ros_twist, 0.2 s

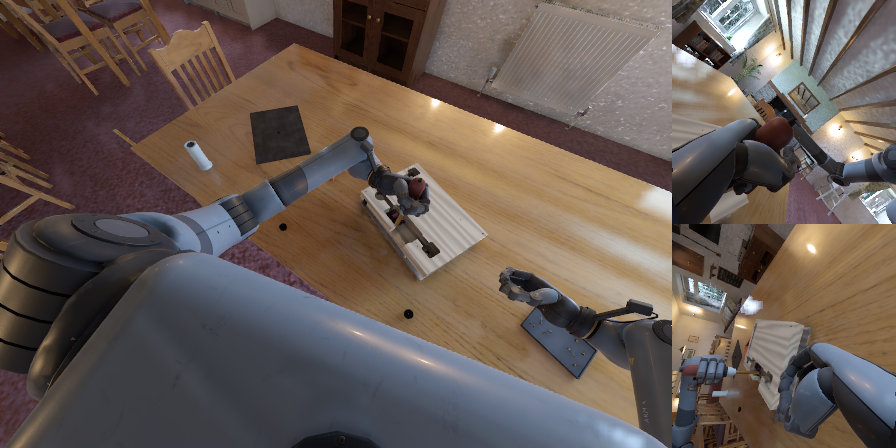R 364 -287 121, -17 99 1, 80 14 -58, 0, tips 17 40 108, 24 50 109, 6 44 73, -13 40 64. L 404 -58 210, -91 -42 2, -42 91 -2, 0, tips 38 -58 105, 24 -36 71, 6 -35 70, -12 -32 65. Base. Head 21 62. Camera 109 23 649, 44 17 -88, 36 -93 0

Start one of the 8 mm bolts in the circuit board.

right_twist: {linear: {x: 0.000, y: 0.000, z: 0.000}, angular: {x: 0.00, y: 0.00, z: 0.00}}
right_gripper: {position: 0.000}
right_thumb: {thumb_x: 0.000, thumb_y: 0.000, thumb_z: 0.000}
right_index: {index_x: 0.000, index_y: 0.000, index_z: 0.000}
right_middle: {middle_x: 0.000, middle_y: 0.000, middle_z: 0.000}
right_ring: {ring_x: 0.000, ring_y: 0.000, ring_z: 0.000}
left_twist: {linear: {x: 0.000, y: 0.000, z: 0.000}, angular: {x: 0.00, y: 0.00, z: 0.00}}
left_gripper: {position: 0.000}
left_thumb: {thumb_x: 0.000, thumb_y: 0.000, thumb_z: 0.000}
left_index: {index_x: 0.000, index_y: 0.000, index_z: 0.000}
left_middle: {middle_x: 0.000, middle_y: 0.000, middle_z: 0.000}
left_ring: {ring_x: 0.000, ring_y: 0.000, ring_z: 0.000}
cmd_vel: {linear: {x: 0.000, y: 0.000}, angular: {z: 0.00}}
head: {pan: 0.00, tilt: 0.00}
